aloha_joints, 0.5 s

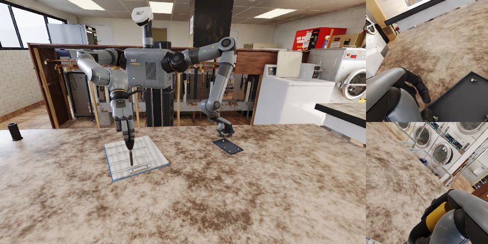R joints 91 17 -83 53 -98 45 -154, 639 183 948, 2 4 -100, 83 56 4, 27, tips 17 27 123, 26 70 125, 6 70 124, -14 42 56. L joints 31 113 -85 121 -132 64 -8, 221 551 783, 21 14 -97, 55 -84 0, 1, tips 17 -34 108, 25 -59 109, 6 -44 75, -13 -40 67. Torso joints 640. Base. Camera 1150 526 1245, -90 -23 -38, -26 97 2
[0.538, 1.971, -1.487, 2.107, -2.297, 1.112, -0.135, 0.01, 0.017, -0.034, 0.108, 0.025, -0.059, 0.109, 0.006, -0.044, 0.075, -0.013, -0.040, 0.067, 1.581, 0.288, -1.457, 0.918, -1.719, 0.783, -2.683, 0.28, 0.017, 0.027, 0.123, 0.026, 0.070, 0.125, 0.006, 0.070, 0.124, -0.014, 0.042, 0.056, 0.640, 0.000, 0.000, 0.000]

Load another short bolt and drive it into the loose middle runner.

[0.536, 1.917, -1.485, 2.075, -2.284, 1.130, -0.101, 0.04, 0.017, -0.032, 0.108, 0.025, -0.061, 0.109, 0.006, -0.044, 0.075, -0.013, -0.040, 0.067, 1.583, 0.290, -1.456, 0.920, -1.719, 0.785, -2.682, 0.12, 0.021, 0.060, 0.110, 0.026, 0.053, 0.120, 0.005, 0.054, 0.117, -0.013, 0.042, 0.056, 0.640, 0.000, 0.000, 0.000]
